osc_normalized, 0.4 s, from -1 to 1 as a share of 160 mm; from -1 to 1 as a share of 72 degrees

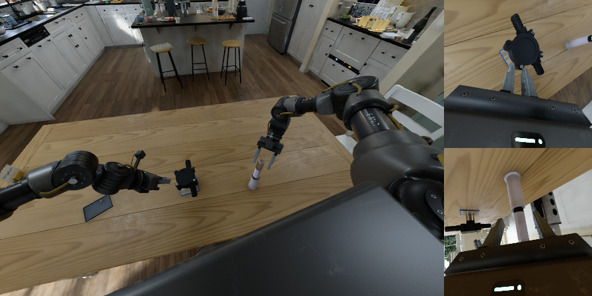R 412 -333 900, -49 59 -64, -77 -64 0, 60. L 465 97 929, 21 -52 -83, -69 -68 25, 14. Base. Camera 121 -26 1494, 59 -22 -78, -35 -94 0

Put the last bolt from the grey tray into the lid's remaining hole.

[0.000, 0.000, 0.000, 0.000, 0.000, 0.000, -0.10, 0.140, 0.496, 0.046, 0.035, 0.201, 0.310, 0.75, 0.000, 0.000, 0.000]
